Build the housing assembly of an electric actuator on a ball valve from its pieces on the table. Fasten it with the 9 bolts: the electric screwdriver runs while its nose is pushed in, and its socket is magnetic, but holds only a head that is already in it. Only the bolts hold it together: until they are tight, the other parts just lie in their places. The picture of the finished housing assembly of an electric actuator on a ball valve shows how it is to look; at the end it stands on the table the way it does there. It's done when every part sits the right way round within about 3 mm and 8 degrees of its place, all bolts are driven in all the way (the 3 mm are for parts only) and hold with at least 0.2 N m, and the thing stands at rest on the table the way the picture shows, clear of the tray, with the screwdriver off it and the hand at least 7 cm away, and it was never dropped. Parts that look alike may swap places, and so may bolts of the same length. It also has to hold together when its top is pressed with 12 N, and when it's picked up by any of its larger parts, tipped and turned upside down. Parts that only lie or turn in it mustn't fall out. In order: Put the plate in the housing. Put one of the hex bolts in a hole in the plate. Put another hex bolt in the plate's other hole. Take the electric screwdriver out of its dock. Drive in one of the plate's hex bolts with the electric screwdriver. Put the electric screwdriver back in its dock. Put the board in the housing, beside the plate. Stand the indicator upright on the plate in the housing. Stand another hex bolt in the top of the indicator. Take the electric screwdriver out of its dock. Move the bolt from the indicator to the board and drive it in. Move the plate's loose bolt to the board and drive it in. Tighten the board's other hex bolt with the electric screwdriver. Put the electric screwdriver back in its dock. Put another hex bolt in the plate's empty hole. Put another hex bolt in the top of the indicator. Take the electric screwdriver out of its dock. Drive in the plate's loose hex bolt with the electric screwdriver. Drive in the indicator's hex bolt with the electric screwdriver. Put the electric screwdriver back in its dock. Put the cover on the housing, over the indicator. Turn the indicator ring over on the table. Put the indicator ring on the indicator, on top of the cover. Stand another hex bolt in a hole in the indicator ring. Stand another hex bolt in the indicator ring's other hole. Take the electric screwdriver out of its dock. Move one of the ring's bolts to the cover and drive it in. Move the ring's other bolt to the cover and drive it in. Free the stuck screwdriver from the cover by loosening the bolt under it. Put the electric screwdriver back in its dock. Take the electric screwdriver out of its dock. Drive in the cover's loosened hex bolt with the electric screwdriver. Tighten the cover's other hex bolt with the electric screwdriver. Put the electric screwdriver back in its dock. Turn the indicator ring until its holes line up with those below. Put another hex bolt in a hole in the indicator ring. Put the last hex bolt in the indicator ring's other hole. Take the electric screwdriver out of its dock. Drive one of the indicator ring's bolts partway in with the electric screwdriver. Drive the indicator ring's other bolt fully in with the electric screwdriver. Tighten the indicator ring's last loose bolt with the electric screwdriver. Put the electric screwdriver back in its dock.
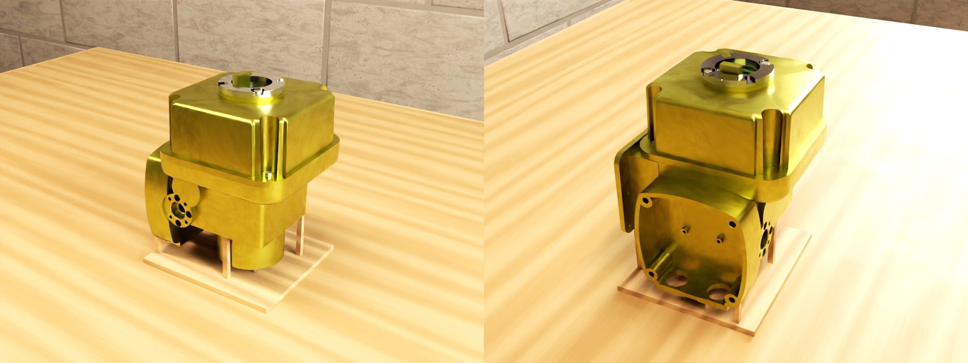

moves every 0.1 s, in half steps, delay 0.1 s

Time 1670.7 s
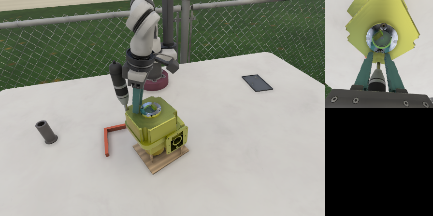C541 R478590355482598507481503402026

hold
R500502500
R499502498
hold
R500502500
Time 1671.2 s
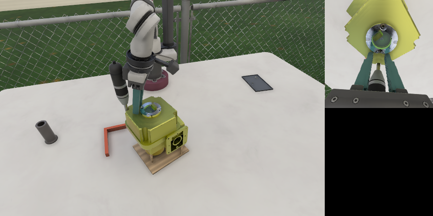C541 R478591355482598507481504402026

R501504502
hold
R500504500
R500506500
hold
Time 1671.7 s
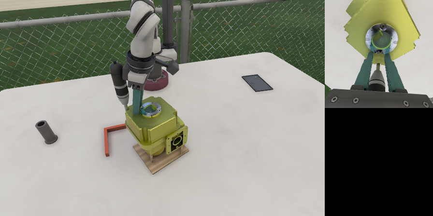C541 R478591355482598506481503402026

R500500500500500500500
hold
hold
hold
hold
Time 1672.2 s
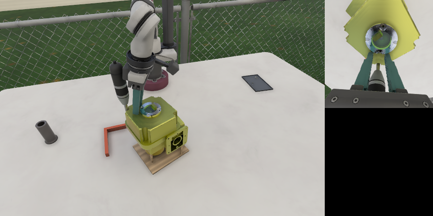C541 R478591355482598506481503402026

hold
hold
hold
hold
hold
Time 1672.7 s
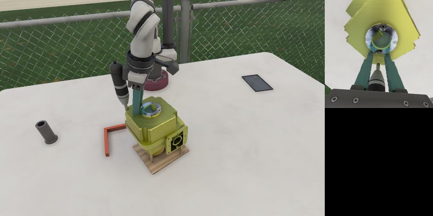C541 R478591355482598506481503402026

hold
hold
hold
hold
hold
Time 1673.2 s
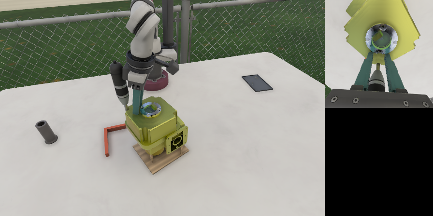C541 R478591355482598506481503402026

hold
hold
hold
hold
hold
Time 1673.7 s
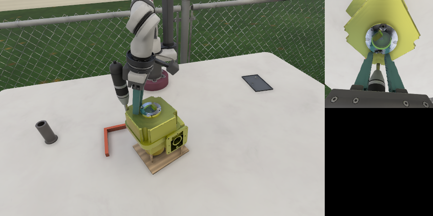C541 R478591355482598506481503402026

hold
hold
hold
hold
hold
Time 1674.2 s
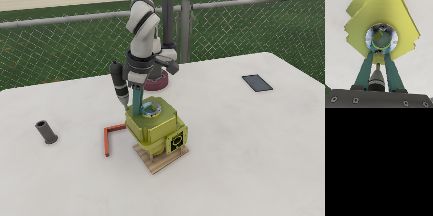C541 R478591355482598506481503402026

hold
hold
hold
hold
hold
